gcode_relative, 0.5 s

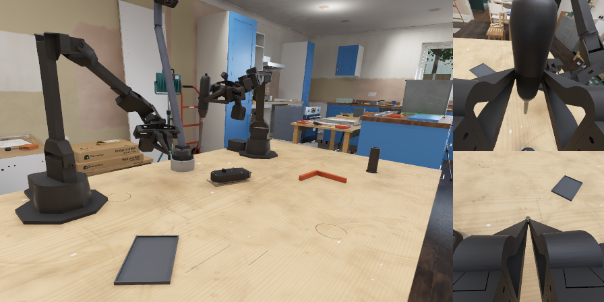R 177 -206 137, 81 -15 -57, -12 -99 10, 2. L 238 -109 304, -22 -92 -32, -98 20 8, 32. Camera 836 -689 337, -64 74 -23, 75 66 4

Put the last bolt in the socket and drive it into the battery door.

T1 G91 G1 X-18.0 Y79.4 Z-5.6 A5.2 B-7.7 C8.0 S0.0
T2 G91 G1 X0.0 Y0.0 Z0.0 A0.0 B0.0 C0.0 S21.4
